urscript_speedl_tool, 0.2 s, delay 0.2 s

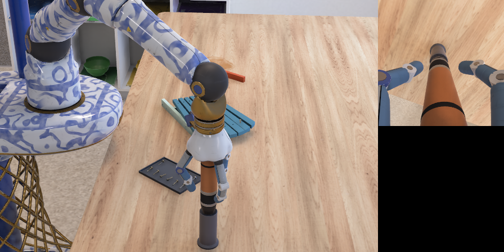R 44 750 1102, 3 100 8, 100 -2 -8, 59, tips 0 -37 147, 32 19 146, -32 19 146. Base. Camera 903, 0 48 88, 100 0 0

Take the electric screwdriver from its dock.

speedl(in_tool([-0.001, 0.000, 0.009, 0.00, 0.00, 0.00]), a=5)
rq_move(150)
set_thumb([0.000, 0.000, 0.000])
set_index([0.000, 0.000, 0.000])
set_middle([0.000, 0.000, 0.000])
set_base([0.000, 0.000, 0.00])
